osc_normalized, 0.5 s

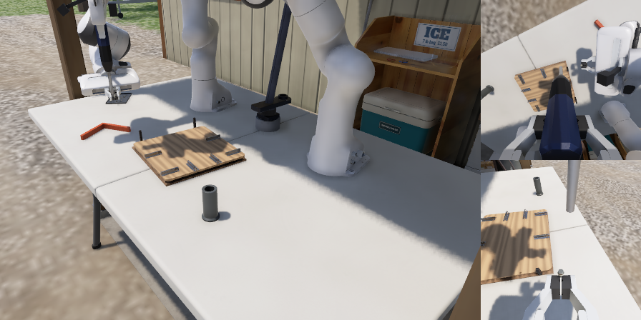R 520 -238 181, 22 86 -46, 97 -25 -1, 2. L 550 -162 407, 0 0 -100, -37 -93 0, 33. Camera 946 966 587, -56 -67 -48, -77 64 0

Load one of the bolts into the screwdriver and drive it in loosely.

[0.142, 0.341, -0.054, 0.282, -0.100, -0.182, 1.00, 0.000, 0.000, 0.000, 0.000, 0.000, 0.000, 1.00]
